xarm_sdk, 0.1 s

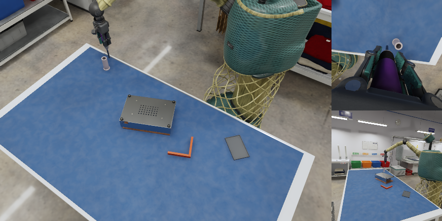R 870 -418 1034, -2 0 -100, 38 -93 0, 35. Base. Camera 1093 976 2132, -25 -54 -81, -90 43 -1
arm.set_servo_cartesian([870.2, -417.5, 1034.0, -179.8, 1.1, 22.2])
arm.set_gripper_position(263)
base.move(0.0, 0.0, 0.0)

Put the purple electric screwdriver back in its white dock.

arm.set_servo_cartesian([888.3, -456.9, 1030.9, -179.8, -0.1, 17.5])
arm.set_gripper_position(190)
